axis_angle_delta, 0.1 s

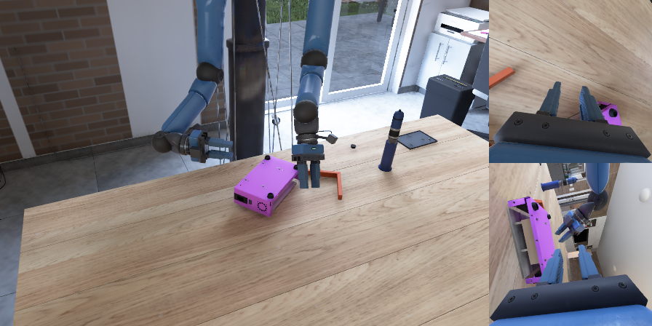R 401 -277 906, 56 83 0, 0 0 100, 32. L 586 -80 845, 57 -17 -81, 14 -94 30, 38. Base. Camera 1356 -606 1547, -77 31 -56, 37 93 0

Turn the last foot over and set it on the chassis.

right position: 0.0 0.0 0.0
left position: -1.1 4.9 -1.3; rotation: -0.33 0.28 0.90 16.7; gripper: 3.8
base: 0.0 0.0 0.0
